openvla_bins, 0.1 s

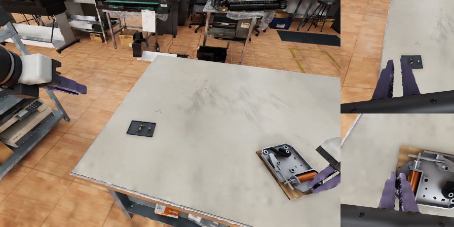R 444 225 506, 0 72 70, -27 -67 69, 8. L -257 -66 462, 21 8 98, 98 -8 -20, 15. Base. Camera 1326, 0 -71 -70

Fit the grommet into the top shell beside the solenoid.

128 129 129 128 128 128 0 128 128 128 128 128 128 31 128 128 128
